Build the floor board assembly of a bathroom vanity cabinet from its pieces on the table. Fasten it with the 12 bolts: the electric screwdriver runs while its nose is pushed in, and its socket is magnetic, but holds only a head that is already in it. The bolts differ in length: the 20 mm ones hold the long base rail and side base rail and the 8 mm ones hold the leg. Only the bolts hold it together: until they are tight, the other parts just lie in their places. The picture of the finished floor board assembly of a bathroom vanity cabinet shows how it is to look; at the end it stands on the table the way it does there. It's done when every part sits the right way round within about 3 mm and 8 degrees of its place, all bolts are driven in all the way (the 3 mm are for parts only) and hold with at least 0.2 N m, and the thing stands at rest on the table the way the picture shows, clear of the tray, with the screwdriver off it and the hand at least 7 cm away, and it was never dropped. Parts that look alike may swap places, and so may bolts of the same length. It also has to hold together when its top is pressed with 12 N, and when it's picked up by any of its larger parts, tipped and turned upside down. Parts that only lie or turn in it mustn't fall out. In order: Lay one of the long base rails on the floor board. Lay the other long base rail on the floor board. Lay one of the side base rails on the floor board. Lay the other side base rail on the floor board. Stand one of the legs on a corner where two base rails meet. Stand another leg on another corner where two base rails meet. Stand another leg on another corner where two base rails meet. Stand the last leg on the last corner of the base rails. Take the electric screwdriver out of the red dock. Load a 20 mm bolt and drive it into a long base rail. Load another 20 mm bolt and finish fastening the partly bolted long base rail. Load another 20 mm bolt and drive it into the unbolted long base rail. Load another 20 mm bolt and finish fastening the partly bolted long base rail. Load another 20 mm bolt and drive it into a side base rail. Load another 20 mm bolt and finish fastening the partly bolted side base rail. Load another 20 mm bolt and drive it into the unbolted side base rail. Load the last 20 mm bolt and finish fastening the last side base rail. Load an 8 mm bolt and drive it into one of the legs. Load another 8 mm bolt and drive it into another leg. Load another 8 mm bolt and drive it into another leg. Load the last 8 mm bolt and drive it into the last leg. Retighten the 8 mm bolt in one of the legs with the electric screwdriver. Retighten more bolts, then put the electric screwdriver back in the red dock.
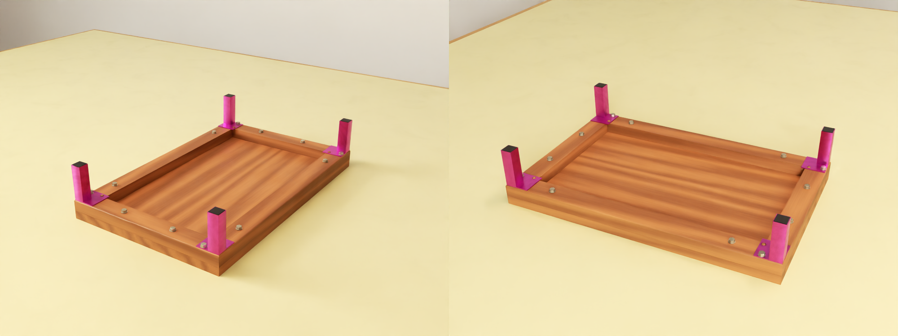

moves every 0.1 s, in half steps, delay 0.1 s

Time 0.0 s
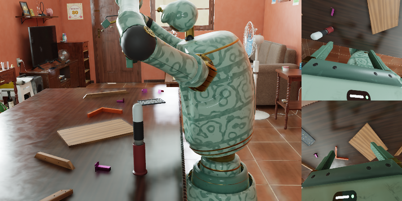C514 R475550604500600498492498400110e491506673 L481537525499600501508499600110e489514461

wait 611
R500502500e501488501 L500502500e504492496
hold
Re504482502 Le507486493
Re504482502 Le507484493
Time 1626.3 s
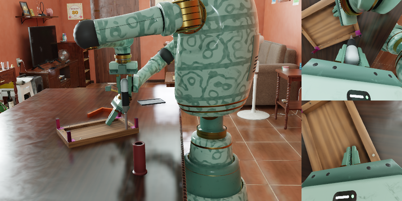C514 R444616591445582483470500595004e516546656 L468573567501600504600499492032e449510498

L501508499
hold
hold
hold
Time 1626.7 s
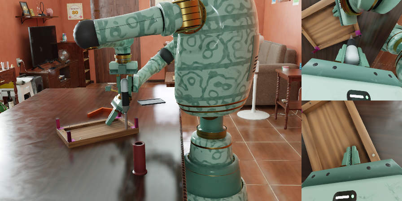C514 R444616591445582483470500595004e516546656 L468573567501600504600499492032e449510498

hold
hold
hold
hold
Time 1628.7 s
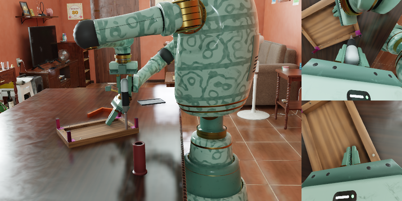C514 R444616591445582483470500595004e516546656 L468573567501600504600499492032e449510498

L499454499
L503428500
L510422505
L519444509
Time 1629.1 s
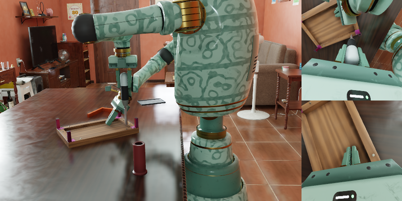C514 R444616591445582483470500595004e516546656 L468565567501600504600499492032e448503498

L525472512
L525498512
L519518509
L511532506
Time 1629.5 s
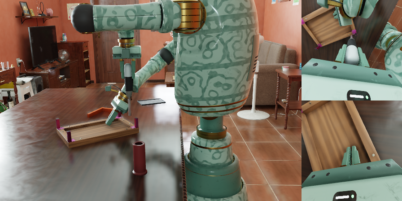C514 R444616591445582483470500595004e516546656 L473558570501600504600499492032e447498502

L504538502
L500534500
L500522500
L500512500
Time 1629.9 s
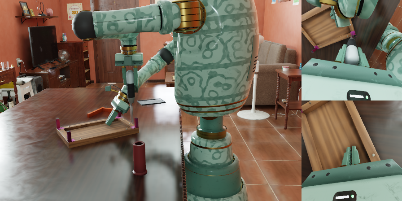C514 R444616591445582483470500595004e516546656 L474566571501600504600499492032e447504504

hold
hold
hold
hold
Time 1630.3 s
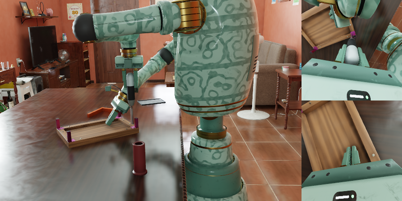C514 R444616591445582483470500595004e516546656 L474568571501600504600499492032e447505504

hold
hold
hold
hold
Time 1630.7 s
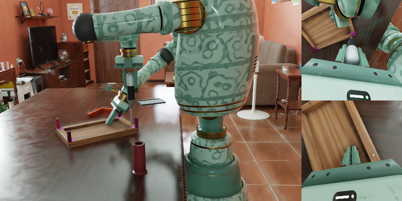C514 R444616591445582483470500595004e516546656 L474568571501600504600499492032e447505504

hold
hold
hold
hold
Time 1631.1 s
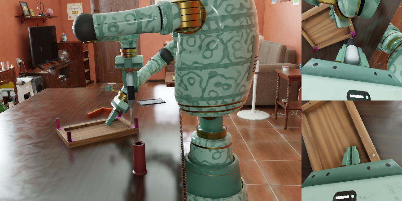C514 R444616591445582483470500595004e516546656 L474568571501600504600499492032e447505504

hold
hold
hold
hold
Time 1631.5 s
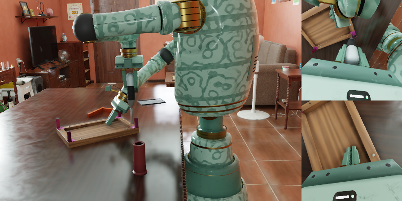C514 R444616591445582483470500595004e516546656 L474568571501600504600499492032e447505504

hold
hold
hold
hold
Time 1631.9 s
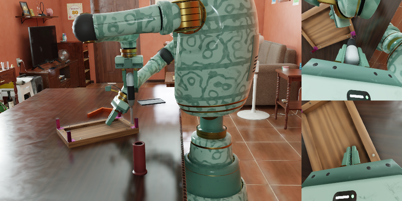C514 R444616591445582483470500595004e516546656 L474568571501600504600499492032e447505504

hold
hold
hold
hold
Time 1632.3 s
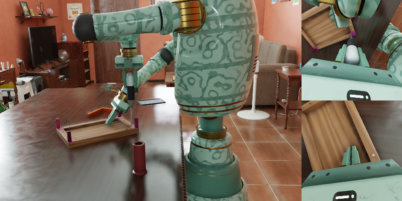C514 R444616591445582483470500595004e516546656 L474568571501600504600499492032e447505504

hold
hold
hold
hold
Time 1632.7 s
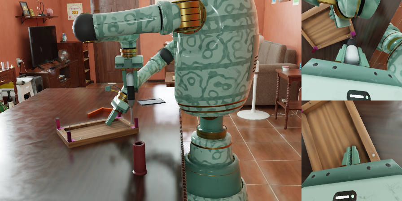C514 R444616591445582483470500595004e516546656 L474568571501600504600499492032e447505504

hold
hold
hold
hold
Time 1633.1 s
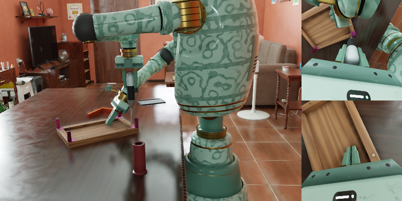C514 R444616591445582483470500595004e516546656 L474568571501600504600499492032e447505504

hold
hold
hold
hold
